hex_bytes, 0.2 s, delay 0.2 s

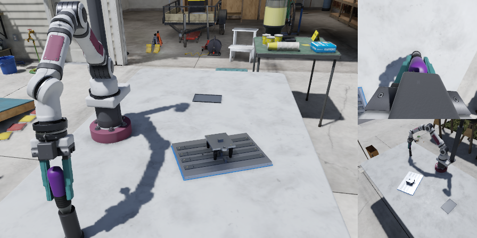R -286 444 490, 1 96 -27, -100 0 -3, 33. Camera 1355, -1 46 89, 100 3 0

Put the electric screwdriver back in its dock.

7FD7FE811800800800B4D
